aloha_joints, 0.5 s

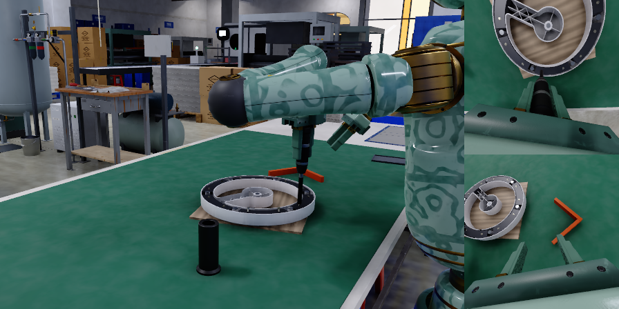R joints 50 48 -45 129 78 -86 43, 488 -132 136, 45 45 -77, 71 -71 0, 60. L joints 89 45 -73 132 133 -127 130, 379 166 175, 0 0 -100, -1 -100 0, 29. Torso joints 253. Base. Camera -213 941 417, 71 -66 -25, -67 -74 1
[1.551, 0.791, -1.282, 2.307, 2.328, -2.217, 2.271, 0.27, 0.866, 0.833, -0.787, 2.247, 1.360, -1.505, 0.752, 0.55, 0.253, 0.000, 0.000, 0.000]

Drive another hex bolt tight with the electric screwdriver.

[1.538, 0.795, -1.278, 2.308, 2.317, -2.213, 2.263, 0.18, 0.867, 0.832, -0.787, 2.246, 1.361, -1.505, 0.753, 0.55, 0.253, 0.000, 0.000, 0.000]
